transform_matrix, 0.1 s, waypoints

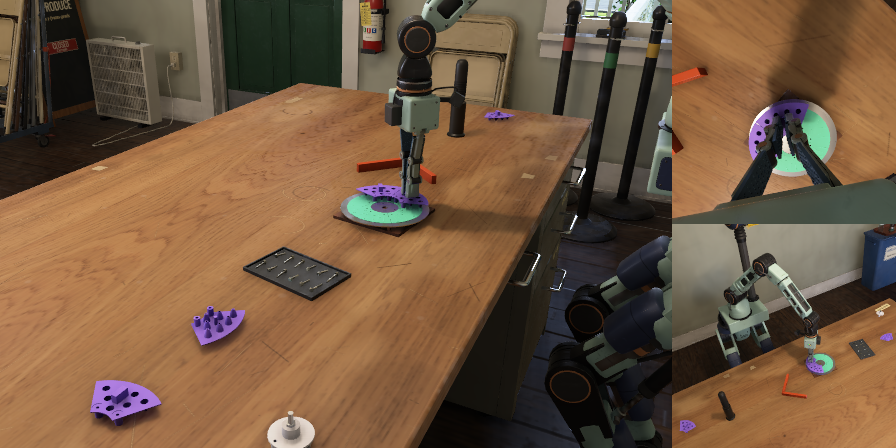R 506 221 52, -2 -1 -100, -74 68 0, 7. Base. Camera 108 1313 509, 41 -81 -42, -89 -46 1
matrix: -0.678 -0.735 -0.015 0.506 -0.735 0.678 -0.012 0.221 0.019 0.003 -1.000 0.052; gripper: 0.007
base: 0.000 0.000 0.000

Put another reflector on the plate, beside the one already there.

matrix: -0.679 -0.734 -0.014 0.506 -0.734 0.679 -0.011 0.220 0.018 0.003 -1.000 0.051; gripper: 0.015
